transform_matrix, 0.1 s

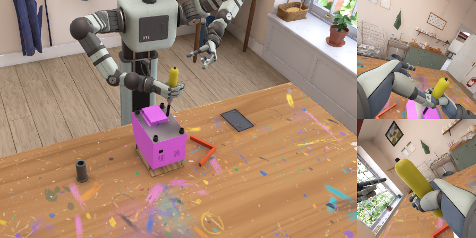R 580 -33 337, 2 100 -3, 100 -2 2, 0, tips 12 46 97, 18 38 103, 4 33 101, -10 35 101. L 554 29 423, 23 -91 -34, -97 -24 0, 61, tips 13 10 103, 13 -89 104, 6 -37 62, -8 -33 55. Base. Camera 1753 -579 1218, -71 32 -63, 37 93 7
right matrix: -0.017 1.000 0.017 0.580 0.031 -0.016 0.999 -0.033 0.999 0.018 -0.031 0.337; gripper: 0.000; thumb: 0.012 0.046 0.097; index: 0.018 0.038 0.103; middle: 0.004 0.033 0.101; ring: -0.010 0.035 0.101
left matrix: 0.083 -0.970 0.228 0.554 -0.326 -0.243 -0.914 0.029 0.942 0.001 -0.336 0.423; gripper: 0.061; thumb: 0.013 0.010 0.103; index: 0.013 -0.089 0.104; middle: 0.006 -0.037 0.062; ring: -0.008 -0.033 0.055
base: 0.000 0.000 0.000

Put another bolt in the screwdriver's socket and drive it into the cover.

right matrix: -0.018 1.000 0.017 0.580 0.036 -0.017 0.999 -0.034 0.999 0.018 -0.036 0.335; thumb: 0.017 0.064 0.086; index: 0.016 0.022 0.094; middle: 0.005 0.032 0.100; ring: -0.010 0.034 0.099
left matrix: 0.082 -0.970 0.228 0.553 -0.326 -0.243 -0.914 0.029 0.942 0.001 -0.336 0.423; index: 0.013 -0.088 0.105; middle: 0.006 -0.037 0.061
